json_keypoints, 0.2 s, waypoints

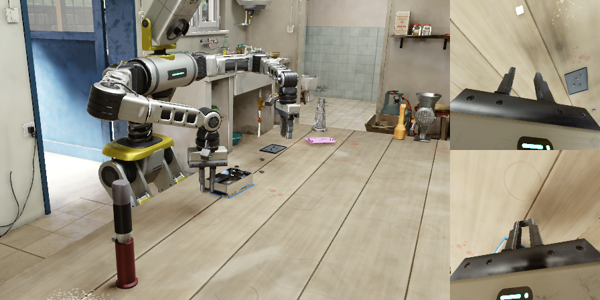R 364 -238 71, -3 2 -100, -78 -63 1, 17. L 431 259 131, 1 0 -100, -71 70 -1, 40. Base. Camera 967 -1302 553, -44 85 -29, 89 46 1
{"right": {"points": [366.8, -240.8, 191.3, 378.0, -227.0, 71.2, 349.5, -249.9, 71.5]}, "left": {"points": [429.7, 259.3, 251.1, 409.9, 280.1, 130.8, 452.4, 238.1, 131.4]}, "base": [0.0, 0.0, 0.000]}

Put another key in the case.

{"right": {"points": [360.1, -192.7, 191.7, 361.1, -177.3, 71.9, 351.6, -202.1, 71.6]}, "left": {"points": [429.6, 259.2, 252.2, 410.0, 280.1, 131.9, 452.1, 237.7, 132.6]}, "base": [0.2, 0.0, 0.000]}
